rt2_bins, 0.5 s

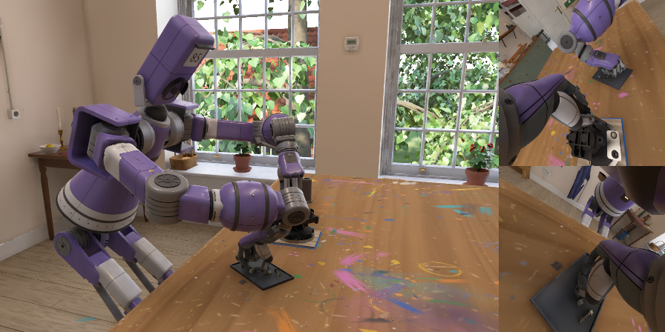R 501 -189 758, 1 0 -100, -96 27 -1, 0, tips 18 36 105, 19 57 107, 7 44 64, -10 42 57. L 536 17 898, 2 1 -100, -51 86 0, 19, tips 25 -29 125, 25 -64 125, 6 -63 124, -10 -43 56. Base. Camera 816 -1068 1256, -34 91 -22, 94 34 -1

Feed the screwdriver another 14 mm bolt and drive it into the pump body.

0 128 128 128 128 128 128 255 128 128 128 128 128 128 128 128 128 128 128 128 127 128 127 128 128 128 240 128 131 129 129 124 129 128 127 128 128 128 128 128 128 128
